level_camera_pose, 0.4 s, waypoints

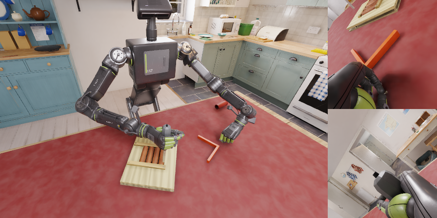R 80 437 446, 98 -4 19, 19 -8 -98, 0, tips 15 51 122, 16 61 124, 6 43 78, -10 38 74, -22 36 71. L 384 686 632, 0 100 0, 84 0 54, 0, tips 18 -40 105, 19 -54 107, 6 -45 63, -10 -42 56, -22 -41 51. Base. Camera 681, 2 58 81, 100 -3 0
R520609361598496519519492402000t500500500i500500500m500500500r500500500l500500500 L596671408500600500584500554000t500500500i500500500m500500500r500500500l500500500 B500500500

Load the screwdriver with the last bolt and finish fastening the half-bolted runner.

R520609361598495519518492402000t502513494i502489496m500500495r500503491l501503489 L596672408500600500584500554000t500497498i501502500m500501501l501501501
